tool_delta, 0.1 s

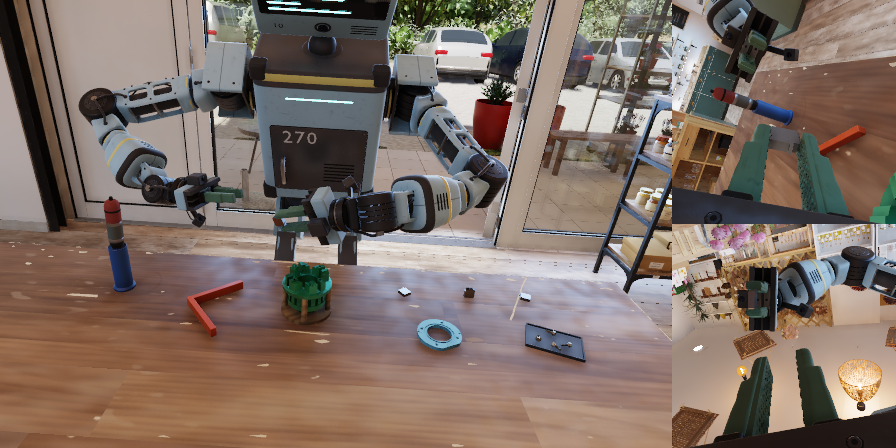R -209 387 915, 92 -14 -37, 37 0 93, 21. L -85 402 830, -87 32 38, 39 91 12, 23. Base. Camera 609, 2 44 90, 100 -5 0

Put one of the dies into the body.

R496514465500500500500 L489514498472493478477
